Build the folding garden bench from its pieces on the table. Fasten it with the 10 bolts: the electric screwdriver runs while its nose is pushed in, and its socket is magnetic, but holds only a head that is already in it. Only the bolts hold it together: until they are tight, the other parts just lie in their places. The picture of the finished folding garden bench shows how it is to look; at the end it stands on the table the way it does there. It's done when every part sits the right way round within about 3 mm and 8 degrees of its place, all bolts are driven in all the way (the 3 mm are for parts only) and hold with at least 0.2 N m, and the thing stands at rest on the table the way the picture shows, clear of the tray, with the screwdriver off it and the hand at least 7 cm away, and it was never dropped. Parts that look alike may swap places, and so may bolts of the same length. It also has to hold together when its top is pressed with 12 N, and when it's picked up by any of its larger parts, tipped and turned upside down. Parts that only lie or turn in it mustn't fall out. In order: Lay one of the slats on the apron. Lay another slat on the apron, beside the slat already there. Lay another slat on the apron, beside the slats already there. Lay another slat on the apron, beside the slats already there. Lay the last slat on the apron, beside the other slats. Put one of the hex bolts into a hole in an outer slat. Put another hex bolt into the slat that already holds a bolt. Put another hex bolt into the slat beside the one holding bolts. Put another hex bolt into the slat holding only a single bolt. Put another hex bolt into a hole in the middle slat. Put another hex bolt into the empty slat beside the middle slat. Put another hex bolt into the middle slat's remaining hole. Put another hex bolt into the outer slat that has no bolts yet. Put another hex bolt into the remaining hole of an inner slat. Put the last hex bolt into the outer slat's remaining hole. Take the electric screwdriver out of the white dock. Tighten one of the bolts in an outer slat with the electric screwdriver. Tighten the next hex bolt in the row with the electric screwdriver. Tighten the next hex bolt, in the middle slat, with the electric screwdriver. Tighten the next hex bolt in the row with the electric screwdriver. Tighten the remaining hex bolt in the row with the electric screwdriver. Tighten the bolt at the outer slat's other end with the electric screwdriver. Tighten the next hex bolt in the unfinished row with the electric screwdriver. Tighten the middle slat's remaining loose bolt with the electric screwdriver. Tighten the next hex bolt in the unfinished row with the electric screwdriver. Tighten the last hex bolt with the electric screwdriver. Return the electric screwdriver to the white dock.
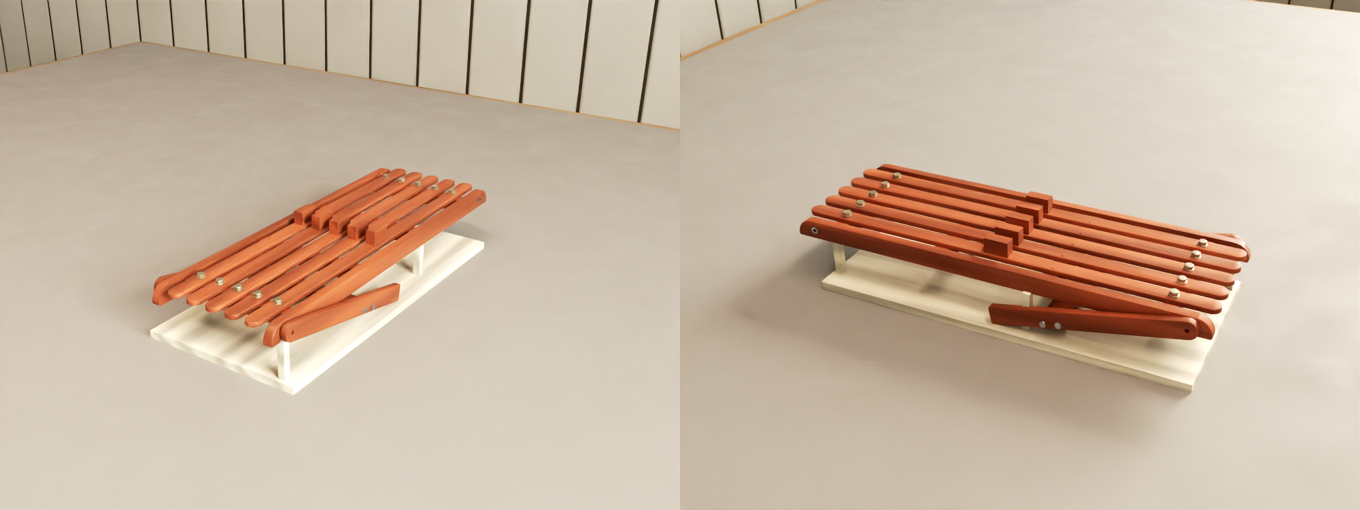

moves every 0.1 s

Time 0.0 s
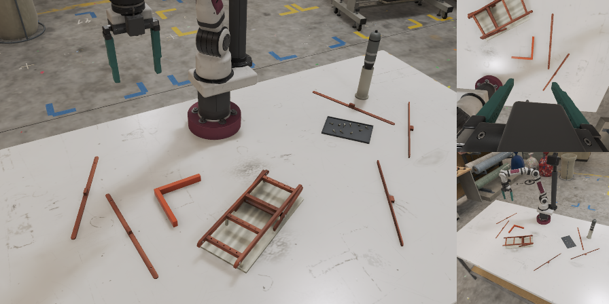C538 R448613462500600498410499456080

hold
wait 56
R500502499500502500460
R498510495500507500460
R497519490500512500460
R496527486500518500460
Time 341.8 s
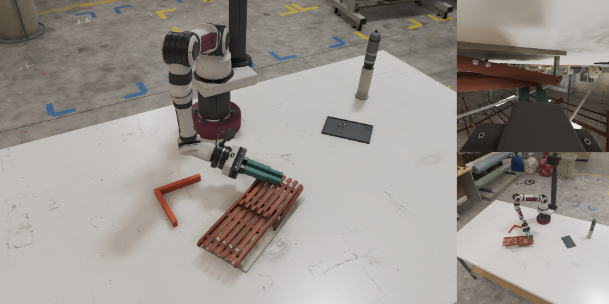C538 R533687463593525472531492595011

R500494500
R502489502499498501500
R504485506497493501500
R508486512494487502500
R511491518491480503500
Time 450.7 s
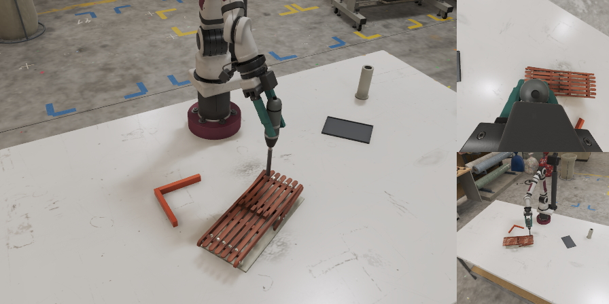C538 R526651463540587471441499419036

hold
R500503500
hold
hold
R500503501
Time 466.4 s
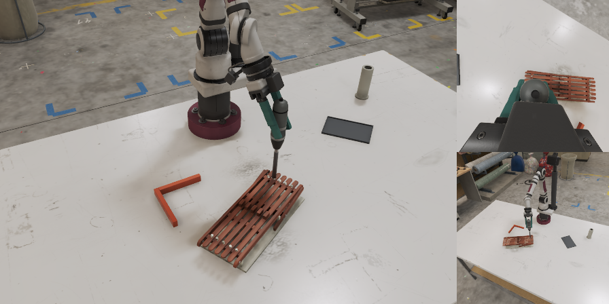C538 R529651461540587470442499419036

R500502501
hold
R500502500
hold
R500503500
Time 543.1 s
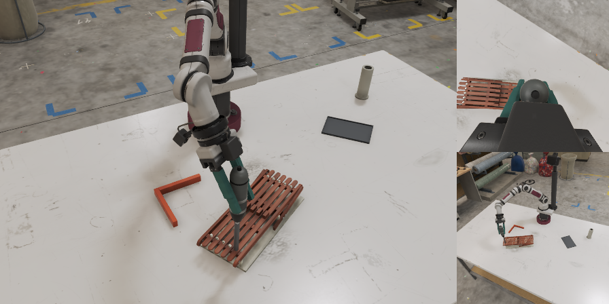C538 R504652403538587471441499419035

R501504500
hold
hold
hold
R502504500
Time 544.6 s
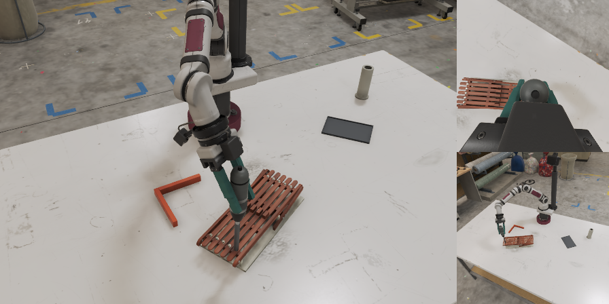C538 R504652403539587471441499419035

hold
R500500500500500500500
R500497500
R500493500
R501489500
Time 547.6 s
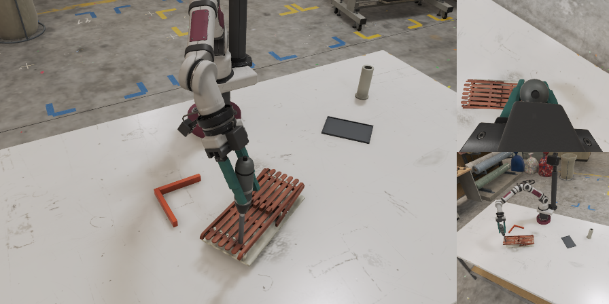C538 R507647404539587470441499419035

hold
hold
hold
hold
hold
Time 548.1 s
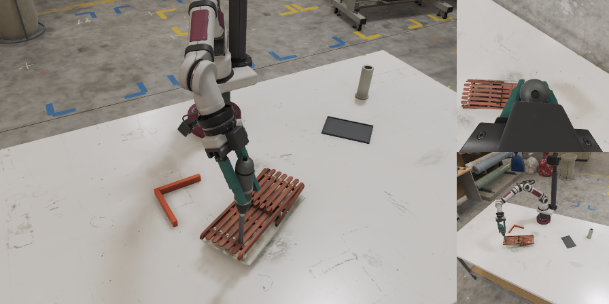C538 R507647404539587470441499419035

hold
hold
hold
hold
hold
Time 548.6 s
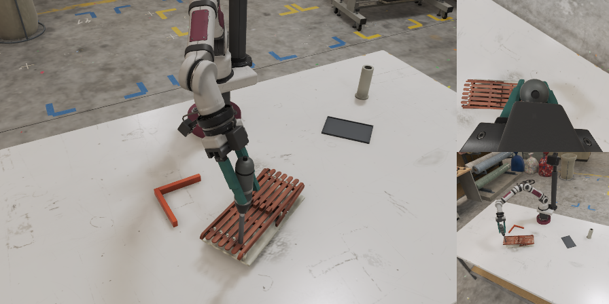C538 R507647404539587470441499419035

hold
hold
hold
hold
hold
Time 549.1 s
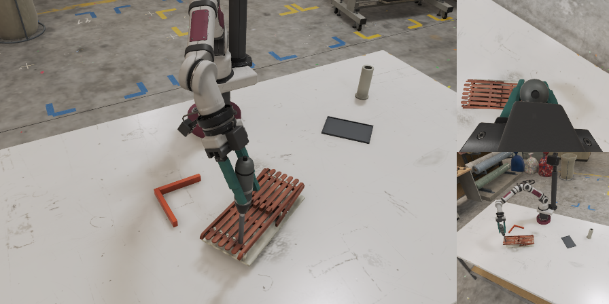C538 R507647404539587470441499419035

hold
hold
hold
R501499501
R504498501500499499500
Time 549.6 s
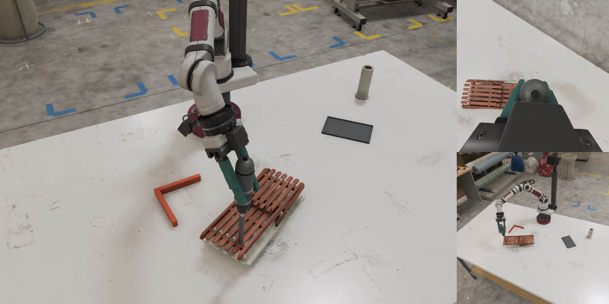C538 R507647404539587470441499419035

R507497501500497499500
R507497501501497500500
R506498500501497500500
R504498500
hold
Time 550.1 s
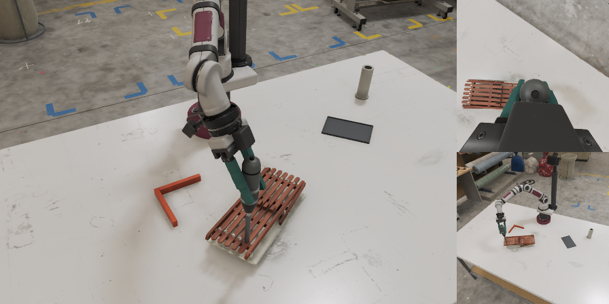C538 R510646404541587473445499416035

hold
hold
hold
hold
hold
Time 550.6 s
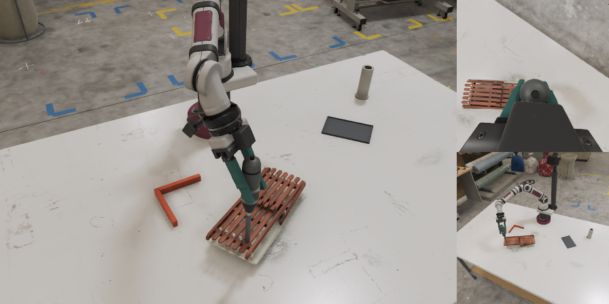C538 R510646404541587472445499416035

hold
hold
hold
hold
hold
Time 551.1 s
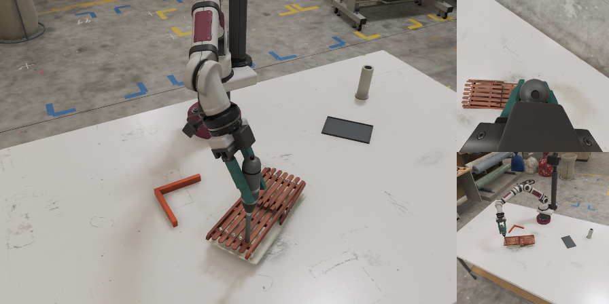C538 R510646404541587472445499416035

hold
hold
hold
hold
hold
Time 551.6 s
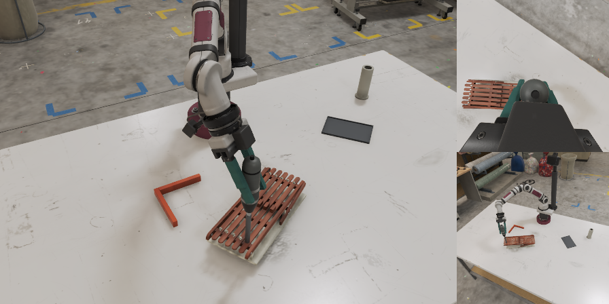C538 R510646404541587472445499416035

hold
hold
hold
hold
hold
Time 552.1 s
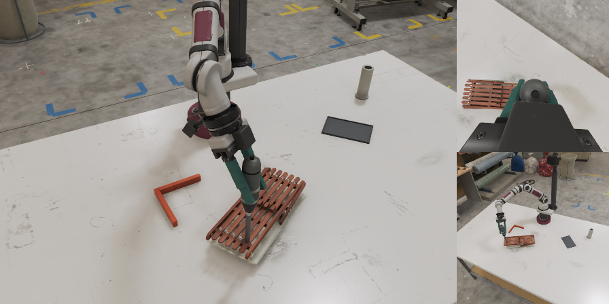C538 R510646404541587472445499416035

hold
hold
hold
hold
hold
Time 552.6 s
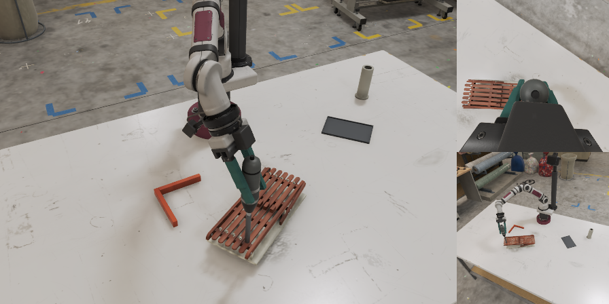C538 R510646404541587472445499416035

hold
hold
hold
hold
hold
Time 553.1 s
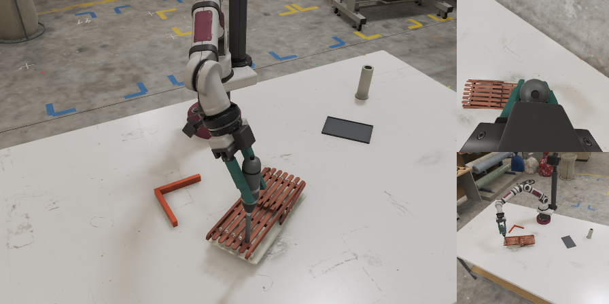C538 R510646404541587472445499416035

hold
hold
hold
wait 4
R501499500
R506499501500498499500
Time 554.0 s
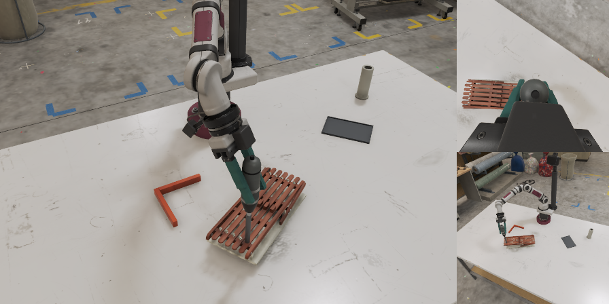C538 R510646404541587472445499416035

R509498502500497499500
R508498502500497500500
R505499502
R502499501501499500500
hold
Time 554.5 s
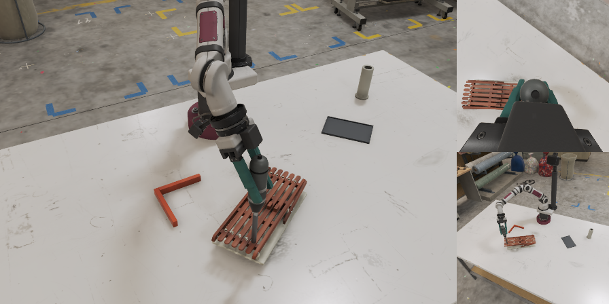C538 R514646404542587474449499414035

hold
hold
hold
hold
hold
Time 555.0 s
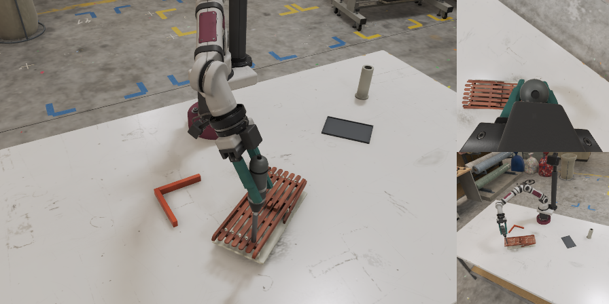C538 R514646404542587474449499414035

hold
hold
hold
hold
hold
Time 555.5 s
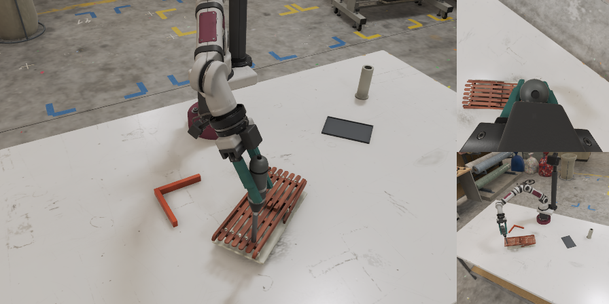C538 R514646404542587474449499414035

hold
hold
hold
hold
hold
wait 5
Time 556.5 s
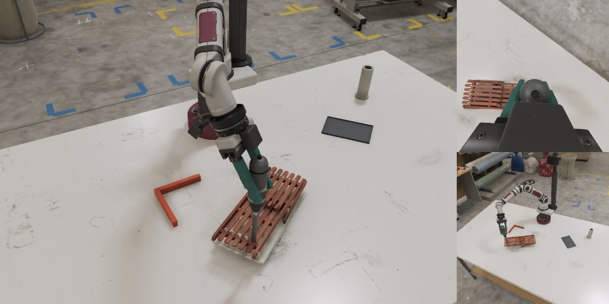C538 R514646404542587474449499414035

hold
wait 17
R502500499
R503501498
R503502498
R502502498
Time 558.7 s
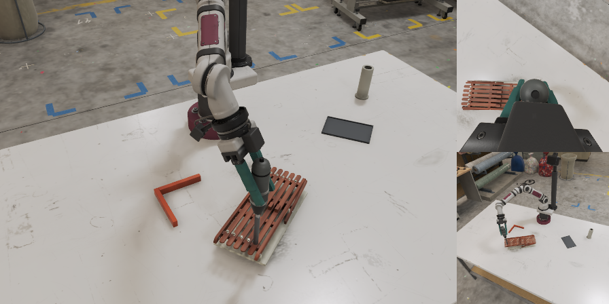C538 R515648403542587475449500414035

R502502498
R501503499
R500504500
R500504500
R500503500
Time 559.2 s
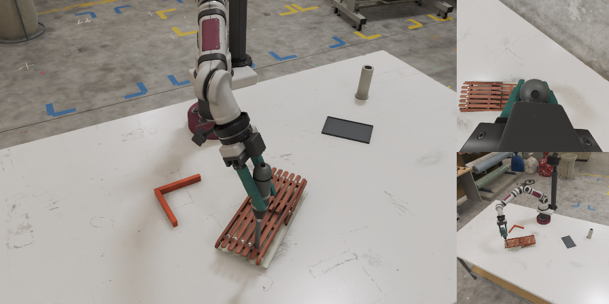C538 R515650403542587474449499414035

R500502500
R500502500
hold
R500500501
R500500501
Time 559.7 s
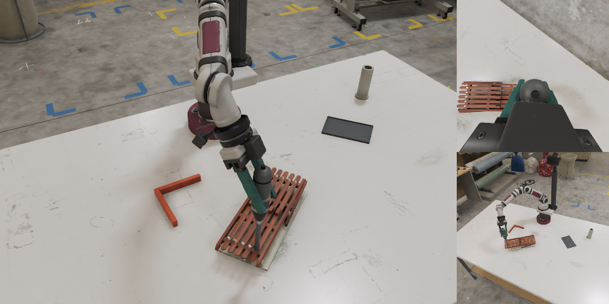C538 R515651403542587474449499414035

R500500501
R500500501
R500500500
R500500500
hold
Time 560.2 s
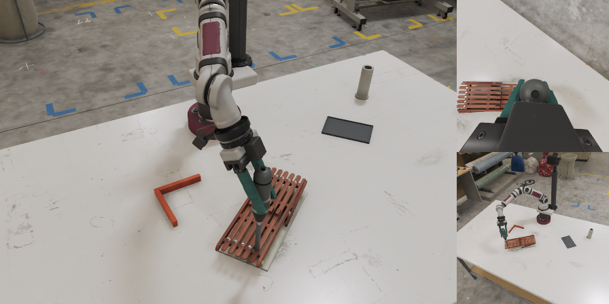C538 R516652402542587474449499414035

R500500501
hold
hold
R500501500
hold
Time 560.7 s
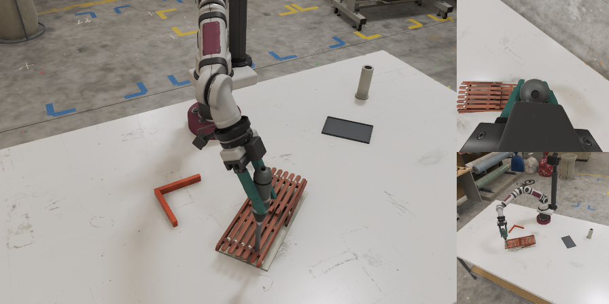C538 R516652402542587474449499414035

R499502501
hold
hold
R500502500
hold
